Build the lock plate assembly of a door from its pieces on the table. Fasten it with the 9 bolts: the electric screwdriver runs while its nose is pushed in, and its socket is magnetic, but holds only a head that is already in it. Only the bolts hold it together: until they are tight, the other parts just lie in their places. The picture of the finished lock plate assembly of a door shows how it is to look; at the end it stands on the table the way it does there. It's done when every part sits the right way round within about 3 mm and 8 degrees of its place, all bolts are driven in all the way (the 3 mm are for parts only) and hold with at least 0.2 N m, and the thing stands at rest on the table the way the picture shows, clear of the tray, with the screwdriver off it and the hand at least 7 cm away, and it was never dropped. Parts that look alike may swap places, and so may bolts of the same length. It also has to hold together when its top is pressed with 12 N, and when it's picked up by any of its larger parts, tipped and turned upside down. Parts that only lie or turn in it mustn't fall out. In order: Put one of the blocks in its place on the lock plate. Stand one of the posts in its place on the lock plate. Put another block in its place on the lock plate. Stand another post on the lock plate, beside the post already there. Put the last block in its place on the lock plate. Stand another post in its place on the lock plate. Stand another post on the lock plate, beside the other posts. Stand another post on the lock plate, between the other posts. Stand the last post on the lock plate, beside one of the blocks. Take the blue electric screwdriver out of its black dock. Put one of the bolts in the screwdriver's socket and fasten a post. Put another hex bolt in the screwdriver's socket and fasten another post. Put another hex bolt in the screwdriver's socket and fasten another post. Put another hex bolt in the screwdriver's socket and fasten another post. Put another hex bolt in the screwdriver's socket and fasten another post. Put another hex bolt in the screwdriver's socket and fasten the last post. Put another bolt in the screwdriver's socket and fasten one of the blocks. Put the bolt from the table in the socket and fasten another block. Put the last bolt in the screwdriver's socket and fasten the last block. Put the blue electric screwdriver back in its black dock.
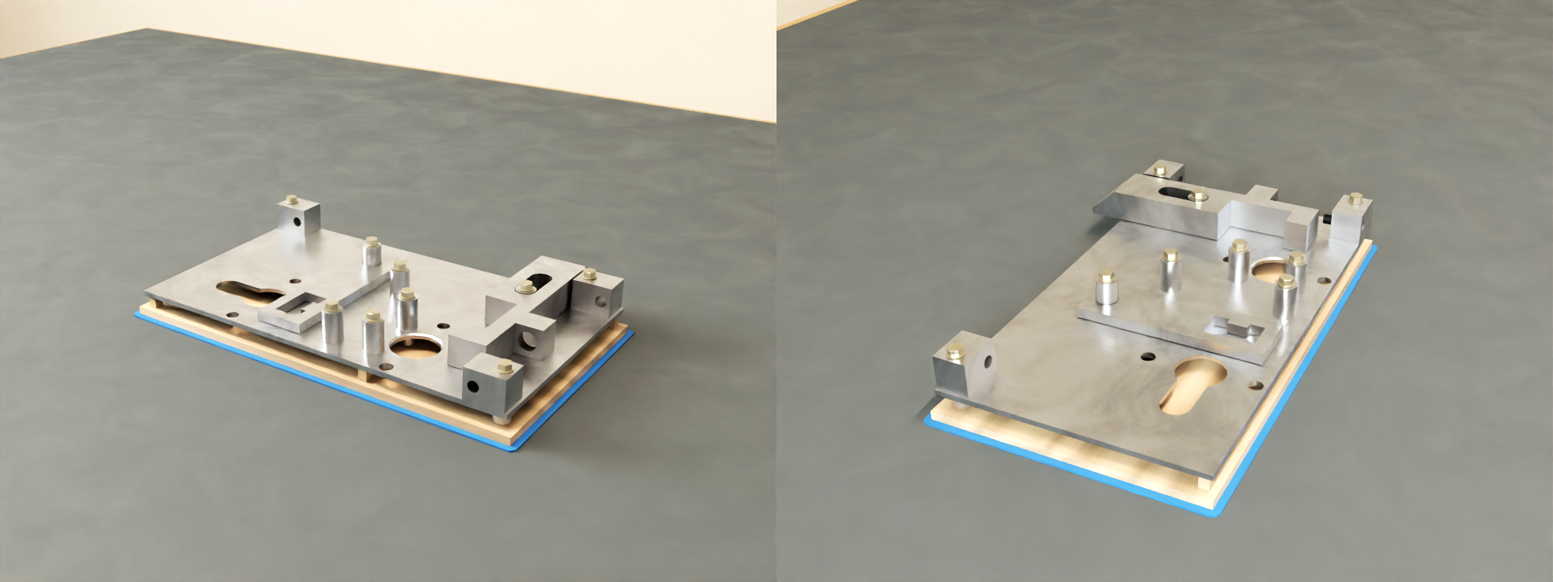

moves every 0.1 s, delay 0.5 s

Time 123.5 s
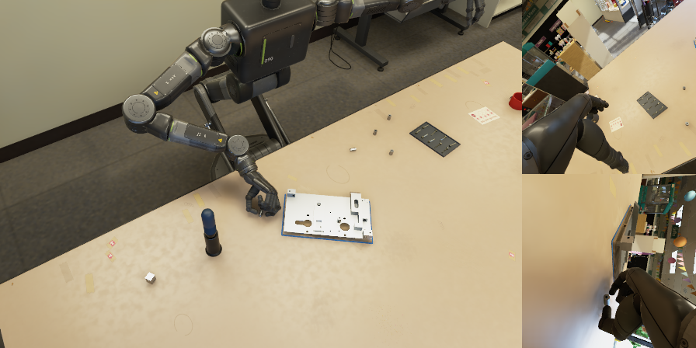C550 R503763427484561423598500480011t517528606i517565608m506543574r490540566l479539559e413707480 L658672561499600501446499584096t515512623i521394624m504394625r487393622l472396602e638689622

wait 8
Rt500499500i500501500
R499492501
R499483501501500500500
R499482500506501499500
R499488499511501498500i500500499
R499493499515501497500
R499495499518501496500
R499495499519501495500
R499496499519501495500
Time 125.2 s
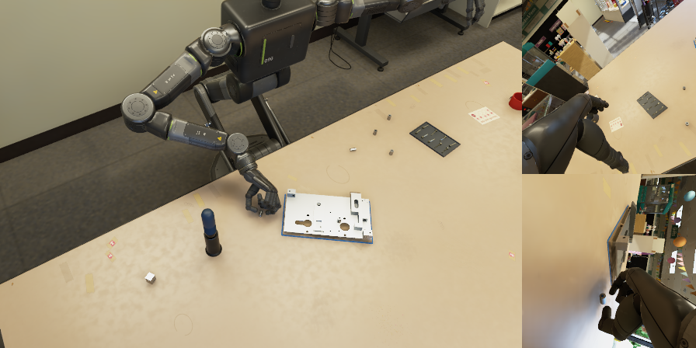C550 R503760427484562423598500480012t517528606i517566608m506544574r490540566l479539559e412706481 L658672561499600501446499584096t515512623i521394624m504394625r487393622l472396602e638689622

R499497500520501495500
R499498500520501496500
R499499500519502495500
R499499499519502495500
